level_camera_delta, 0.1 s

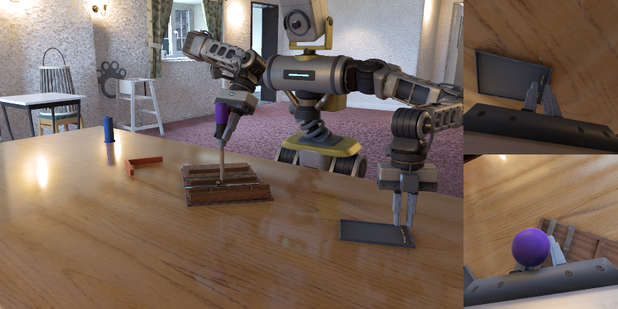R -26 218 1015, -39 85 -35, -66 0 75, 29. L 367 355 782, 4 100 -2, 97 -4 -23, 13. Base. Camera 1151, 0 26 97, 100 0 0

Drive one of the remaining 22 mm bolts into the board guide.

R502503500500500500471 L504505508499498494498
